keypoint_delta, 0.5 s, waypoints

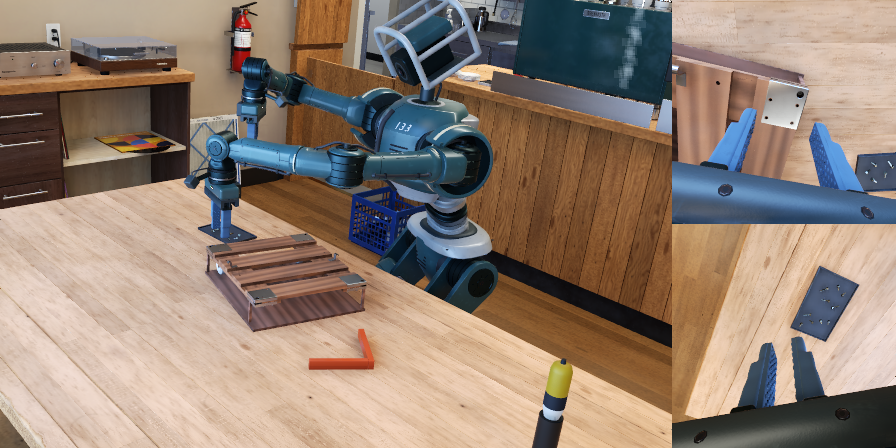R -191 554 2015, 0 100 0, -14 0 -99, 16. L -226 675 1665, 0 100 1, -49 -1 87, 52. Base. Camera 803, 3 36 93, 100 -8 0

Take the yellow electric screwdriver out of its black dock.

R500500501500500498500500498 L500481501499499499498499499 B500500500
